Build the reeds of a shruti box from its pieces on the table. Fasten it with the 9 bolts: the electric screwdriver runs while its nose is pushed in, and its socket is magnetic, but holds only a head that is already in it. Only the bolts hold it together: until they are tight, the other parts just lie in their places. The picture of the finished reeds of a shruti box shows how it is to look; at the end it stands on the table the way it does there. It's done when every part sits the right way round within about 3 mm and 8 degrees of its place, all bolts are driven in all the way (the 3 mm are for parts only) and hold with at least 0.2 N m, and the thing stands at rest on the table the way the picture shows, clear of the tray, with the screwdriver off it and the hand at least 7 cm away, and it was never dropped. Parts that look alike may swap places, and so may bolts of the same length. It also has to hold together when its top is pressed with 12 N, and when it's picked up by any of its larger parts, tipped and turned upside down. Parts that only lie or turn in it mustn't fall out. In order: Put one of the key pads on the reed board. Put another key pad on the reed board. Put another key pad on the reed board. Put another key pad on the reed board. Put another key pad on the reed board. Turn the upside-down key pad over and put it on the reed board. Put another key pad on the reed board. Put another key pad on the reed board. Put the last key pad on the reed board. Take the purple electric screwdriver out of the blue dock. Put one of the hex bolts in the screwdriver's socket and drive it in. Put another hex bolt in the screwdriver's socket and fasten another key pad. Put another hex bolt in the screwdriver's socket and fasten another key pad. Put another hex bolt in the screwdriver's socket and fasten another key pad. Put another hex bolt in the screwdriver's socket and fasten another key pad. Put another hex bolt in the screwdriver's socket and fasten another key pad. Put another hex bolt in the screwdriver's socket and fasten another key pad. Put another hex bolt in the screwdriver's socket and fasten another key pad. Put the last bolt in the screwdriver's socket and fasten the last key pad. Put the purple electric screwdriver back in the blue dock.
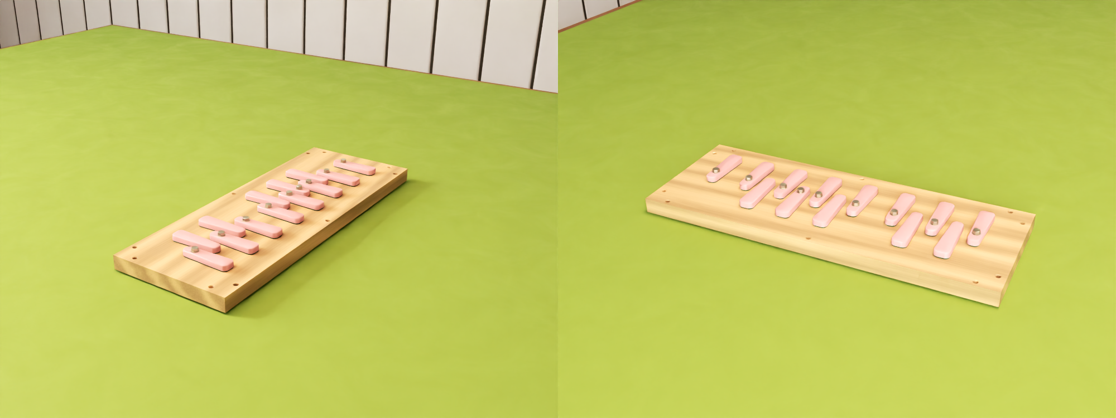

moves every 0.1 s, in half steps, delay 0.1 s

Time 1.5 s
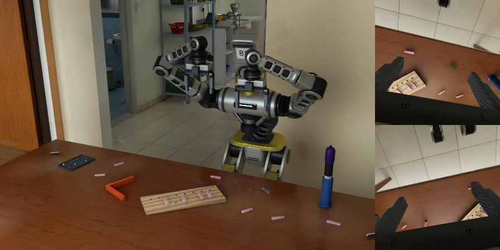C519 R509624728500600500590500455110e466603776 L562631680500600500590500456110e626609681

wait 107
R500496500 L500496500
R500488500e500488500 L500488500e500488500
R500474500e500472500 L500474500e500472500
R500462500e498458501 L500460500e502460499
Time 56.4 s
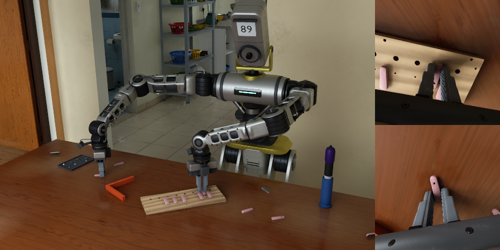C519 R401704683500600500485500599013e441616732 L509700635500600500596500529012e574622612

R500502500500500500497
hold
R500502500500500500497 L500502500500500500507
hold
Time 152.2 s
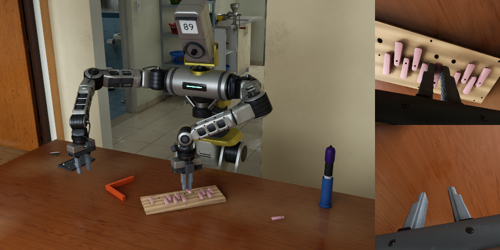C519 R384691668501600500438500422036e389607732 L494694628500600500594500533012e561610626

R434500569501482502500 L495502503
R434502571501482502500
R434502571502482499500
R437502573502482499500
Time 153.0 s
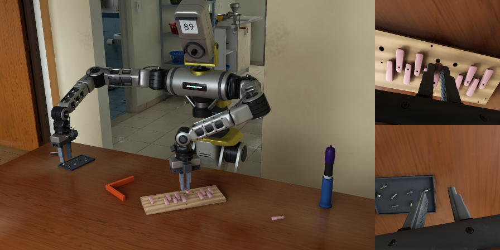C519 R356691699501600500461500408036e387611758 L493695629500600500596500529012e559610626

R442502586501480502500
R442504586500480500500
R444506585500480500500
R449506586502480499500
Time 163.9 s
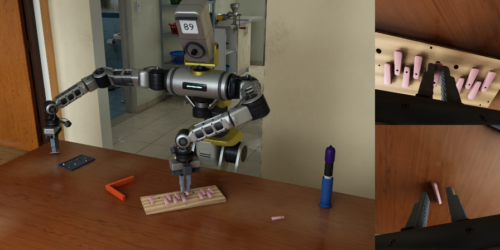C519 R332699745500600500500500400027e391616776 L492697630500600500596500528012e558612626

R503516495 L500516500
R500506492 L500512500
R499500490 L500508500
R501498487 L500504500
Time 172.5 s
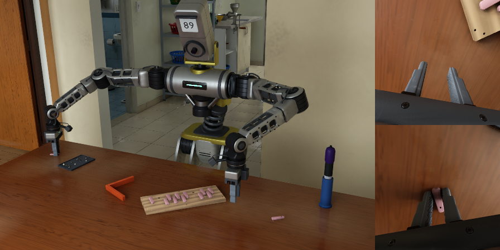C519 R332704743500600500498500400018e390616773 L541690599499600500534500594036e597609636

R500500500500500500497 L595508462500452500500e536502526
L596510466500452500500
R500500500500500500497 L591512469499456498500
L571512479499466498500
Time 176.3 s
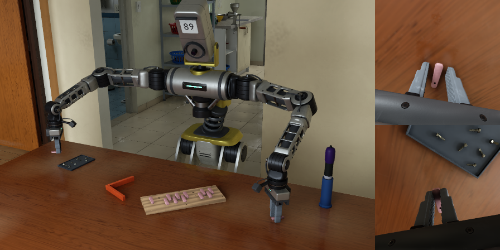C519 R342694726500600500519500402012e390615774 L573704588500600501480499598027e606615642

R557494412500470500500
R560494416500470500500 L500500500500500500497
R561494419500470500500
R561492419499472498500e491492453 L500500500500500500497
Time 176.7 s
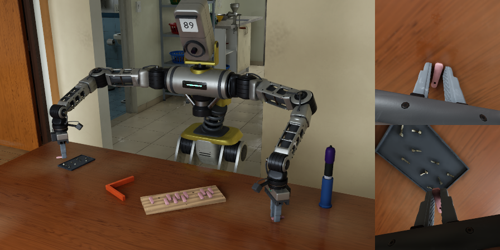C519 R354693707500600500541500409012e388614766 L573704588500600501480499598021e605614642

R562494421499472498500
R562496423500472500500 L500500500500500500497
R565498427500472500500
R565496427500472500500e499492442 L500500500500500500497
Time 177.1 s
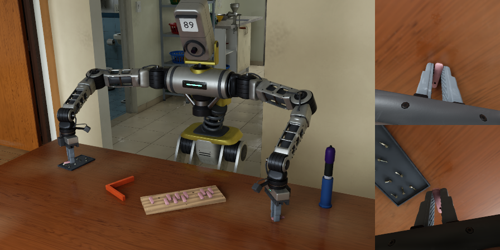C519 R367692690500600500559500419012e387613755 L573704588500600501480499598015e605614642

R568498428499472498500
R570498429498472499500 L500500500500500500497
R574500435498472501500
R574498435500472500500 L500500500500500500497
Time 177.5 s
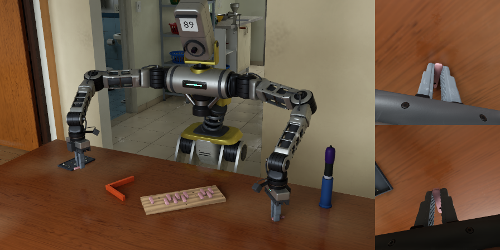C519 R381691675501600500574500433012e387612743 L573704588500600501480499598012e605614641

R574498437500472500500e515494432
R577498438500474500500 Le503506503
R579498440500474500500
R579500440499472498500
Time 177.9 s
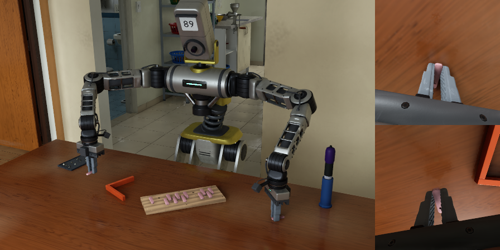C519 R397691661500600500587500450012e390612729 L573704588500600500480499598012e605614641

R580500441498472499500e529498432
R581504445498472501500
R583502445500472500500
R583502447500472500500
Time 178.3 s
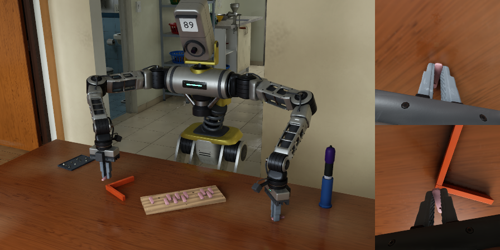C519 R415691649500600500595500469012e396612715 L573704588500600501480499598012e605614642

R586504448500470500500
R590504449500470500500
R592504450498470501500
R593506452498470501500
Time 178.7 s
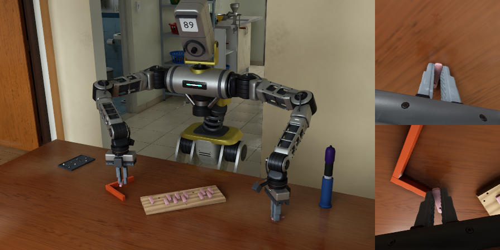C519 R433692637500600501600500490012e407614701 L573704588500600501480499598012e605614642

R594508456499470498500
R594508458499470498500
R594508463498470501500
R584508467498472501500
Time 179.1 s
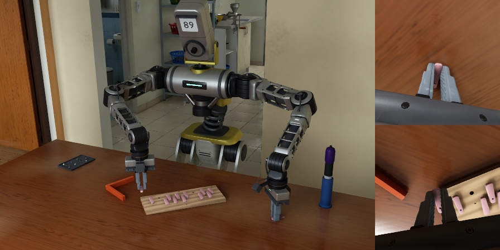C519 R453693628501600500599499512012e421618689 L573704588500600501480499598012e605614642

R564506475500480500500
R540506485500488500500
R519504495498494501500
hold
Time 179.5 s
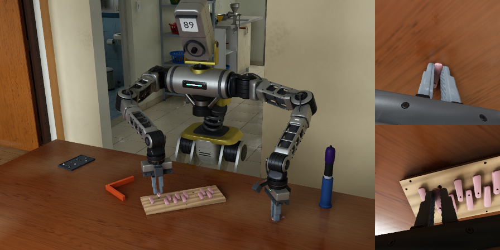C519 R467695622500600501596499528012e433620683 L573704588500600501480499598012e605614642

hold
hold
hold
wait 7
R499504498502498499500
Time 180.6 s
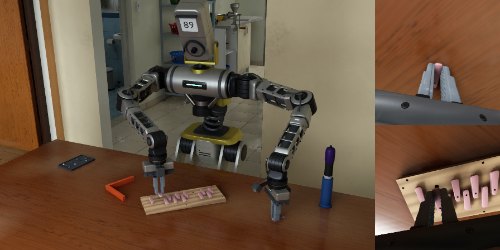C519 R468695622500600499596500529012e433620683 L573704588500600501480499598012e605614642

R499510498502496499500
R500516500
R500520500500496500500
R500520500
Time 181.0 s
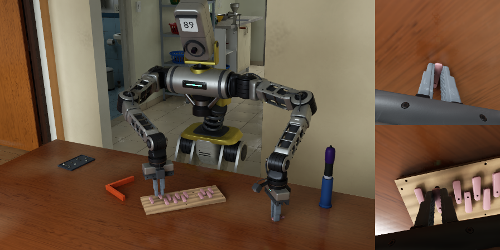C519 R468697622500600500595499530012e434621683 L573704588500600501480499598012e605614642

R500516500
R500512500
R500508500
R500506500
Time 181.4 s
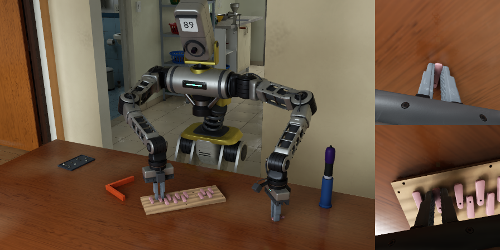C519 R468700622500600500595499532012e435624683 L573704588500600501480499598012e605614642

R500504500500500500507
hold
hold
hold
hold
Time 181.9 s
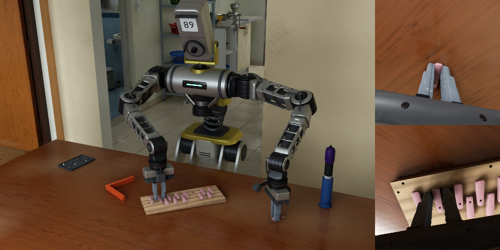C519 R468700622500600500595500532019e435624683 L573704588500600501480499598012e605614642

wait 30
R500498500 L500496500
R500490500 L500490500
R498474501500502500500 L496478501
R496456501500506500500 L492466502500504500500
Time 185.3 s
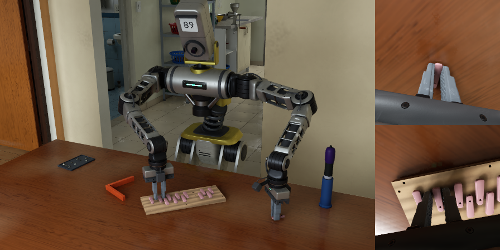C519 R468699622500600501595500531019e435623683 L573703588500600501480499598012e606614642

R487438506500516500500 L477462506500512500500
R477424514500528500500 L455466516500522500500
R464414522500540500500 L433470526500534500500
R457414526502548499500 L418476534500542500500
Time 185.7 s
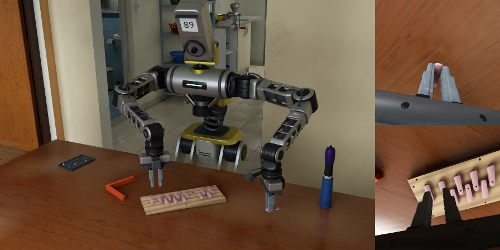C519 R464685624500600500599500517019e429616684 L566695590500600500491500600012e607612643

R453418527502552499517 L413482538500546500500
R452424529502556499500 L409486541500548500500e469488477
R451432532500558500500 L410490543500550500500
R451442534500560500500 L411494547500550500500
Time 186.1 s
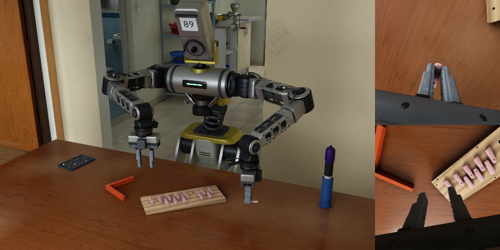C519 R454668630500600500597500477036e418605691 L547691599500600500526500597012e602610639

R451452534502560499500 L414498550500548500500
R453454533502560499500 L416496551501548502500e454494475
R454460535501558502500 L419498555502550501500
R454466535501558502500 L420502557500550500500
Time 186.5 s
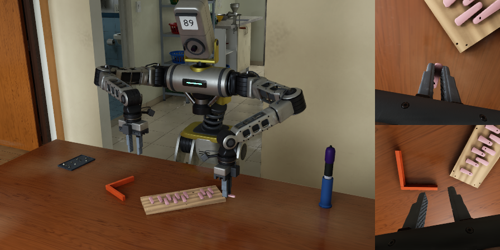C519 R444657637500600500578500437036e409598699 L529690609500600500559500581012e593609634

R454474535502560499500 L422506556500548500500
R456478537502560499500 L424508558500548500500e437500480
R456486539500560500500e475492546 L427512559501548502500
R456490537500560500500 L429516558501548502500e432506485
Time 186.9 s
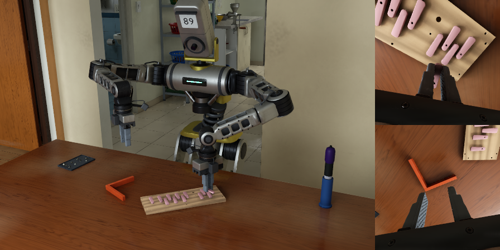C519 R434651645500600501544500410036e402593708 L512692622500600500584500554012e580609629

R456498537502560499500e479504547 L443516550502542499500
R460498536500558500500 L458508536500530500500e453498494
R460512538500558500500e481510546 L477508523500516500500
R460512536500560500500 L488500507e489496499
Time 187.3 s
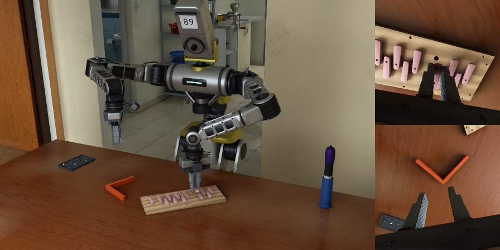C519 R425651653500600500501500400036e397592718 L501694631500600500595499530012e568611627

R461526539502560499500e483518546
R463526539501560502500 L499498498501500502500e500492500
R461538541501560502500
R463542539500558500500
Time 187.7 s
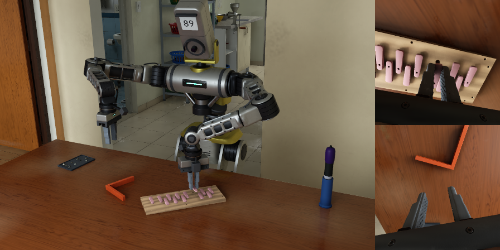C519 R417656662500600500458500409036e392594728 L501695632500600500596500529012e567612627

R463560541500558500500
R465566538500556500500 L500500500
R472564534500548500500
R480548524500534500500
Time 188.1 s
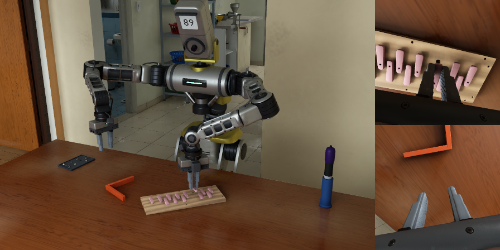C519 R409669670500600500425500434036e389599737 L501695632500600500596500529012e567611627

R489528513500520500500
R495512505500508500500
R498502501
hold
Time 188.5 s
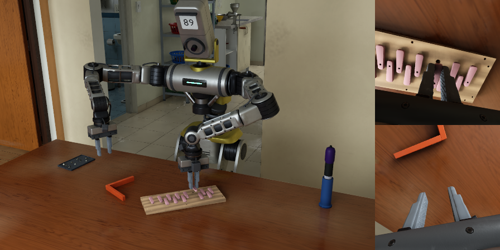C519 R407674673500600500417500445036e388602740 L501695632500600500596500529012e567611627

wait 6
L500502500
L500506500
L500512500500502500500
L501516502
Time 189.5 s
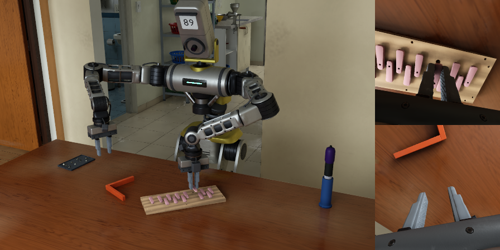C519 R407674673500600500417500444036e388602740 L501695632500600500596500529012e567611627

L498518501
L500518500
L500516500
L500512500
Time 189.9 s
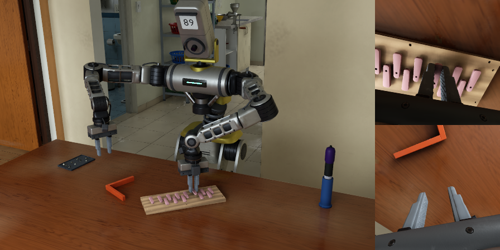C519 R407674673500600500417500444036e388602740 L501699632500600500596500528012e566613627

L500506500
L500502500
L500502500500500500508
hold
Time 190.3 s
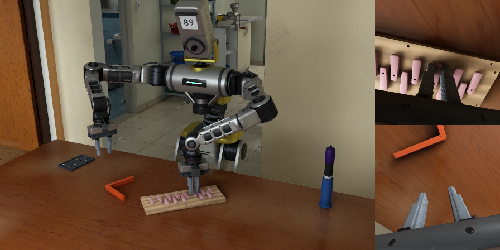C519 R407674673500600500417500444036e388602740 L501701632500600500596500528012e566614627

hold
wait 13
L500498500
L500492500
L501478498
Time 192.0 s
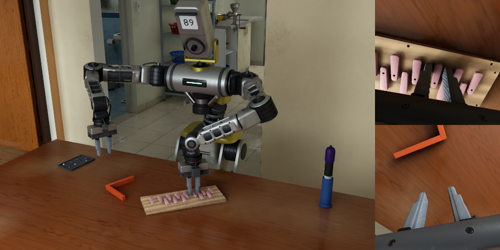C519 R407674673500600500417500444036e388602740 L501700632500600500596500528020e565614627

L503464497500496500500
L510460491500484500516
L518462483500470500500
L529466476500456500500
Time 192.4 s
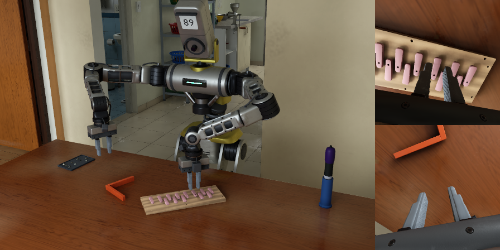C519 R407674673500600500417500444036e388602740 L502693631500600500593500536036e570610627

L533468470500448500500
L537470467499442498500
L538472465499442498500e537482509
L538472465500442500500
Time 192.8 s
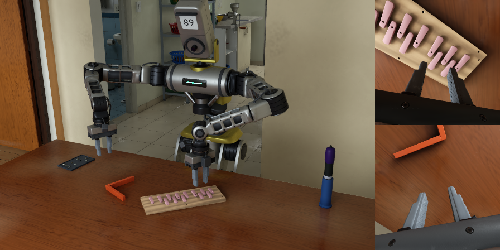C519 R407674673500600500417500444036e388602740 L508687625500600500576500565036e576608628

L541474468500442500500
L542474470502440499500
L541472468500442500500
L539472469500442500500
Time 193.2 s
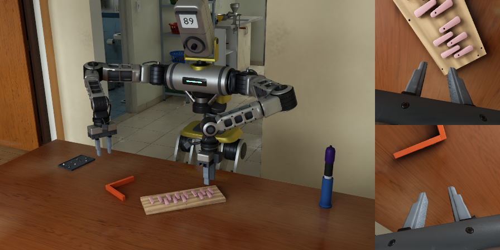C519 R407674673500600500417500444036e388601739 L518680617500600501537499593036e587604631

L540472471500444500500
L535476474499452498500
L526484483499466498500
L516490490500480500500
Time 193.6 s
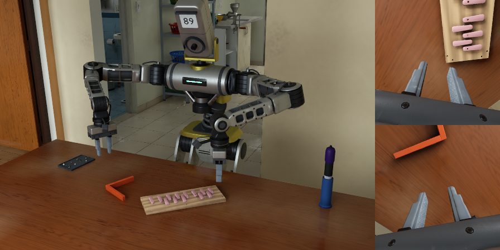C519 R407674673500600500417500444036e388601739 L525675612500600500503500600036e592603634

hold
hold
hold
hold
hold
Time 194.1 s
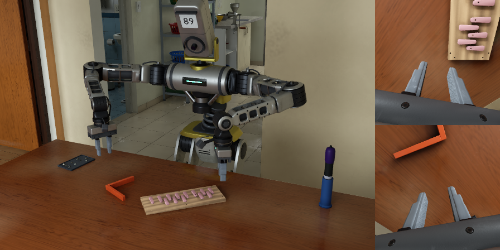C519 R407674673500600500417500444036e388601739 L527674611500600500494500600036e594603634

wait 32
R501500498 L502500501500498500500 B498500504
R506500490500498500500 L511500501 B494500514
R515500479500494500500 L526500503500494500500 B488500526
R523498469500492500500 L541500506500492500500 B482499537
